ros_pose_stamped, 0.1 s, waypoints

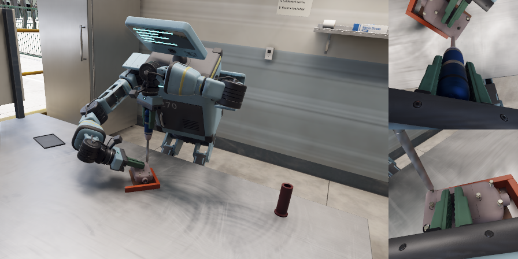R 499 10 52, -59 72 -37, 77 64 1, 7. L 453 12 215, 0 -1 -100, -50 -87 0, 33. Base. Camera 1410 498 603, -90 -28 -35, -33 94 10
right_pose: {position: {x: 0.4990, y: 0.0105, z: 0.0519}, orientation: {x: -0.348, y: -0.751, z: -0.241, w: 0.507}}
right_gripper: {position: 0.0066}
left_pose: {position: {x: 0.4532, y: 0.0124, z: 0.2147}, orientation: {x: 0.966, y: -0.257, z: 0.001, w: 0.003}}
left_gripper: {position: 0.0330}
base: {forward: 0.0000, left: 0.0000, turn_left: 0.000}

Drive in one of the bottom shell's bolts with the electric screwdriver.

right_pose: {position: {x: 0.4979, y: 0.0112, z: 0.0497}, orientation: {x: -0.350, y: -0.750, z: -0.238, w: 0.508}}
right_gripper: {position: 0.0001}
left_pose: {position: {x: 0.4531, y: 0.0123, z: 0.2112}, orientation: {x: 0.967, y: -0.255, z: 0.000, w: 0.000}}
left_gripper: {position: 0.0001}
base: {forward: 0.0000, left: -0.0003, turn_left: 0.000}
